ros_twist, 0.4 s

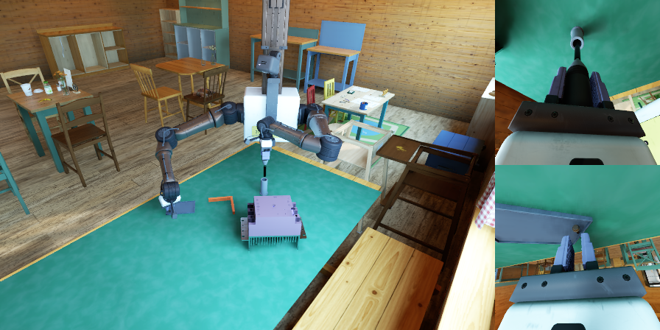R 439 -522 39, -38 -28 -88, 59 -80 0, 16. L 257 -29 252, -1 1 -100, -99 -11 1, 37. Base. Camera 1611 -75 1024, -85 -3 -53, -4 100 0

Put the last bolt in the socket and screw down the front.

right_twist: {linear: {x: 0.001, y: 0.000, z: -0.035}, angular: {x: 0.00, y: 0.00, z: 0.00}}
right_gripper: {position: 0.016}
left_twist: {linear: {x: 0.000, y: 0.000, z: 0.000}, angular: {x: 0.00, y: 0.00, z: 0.00}}
left_gripper: {position: 0.000}
cmd_vel: {linear: {x: 0.000, y: 0.000}, angular: {z: 0.000}}
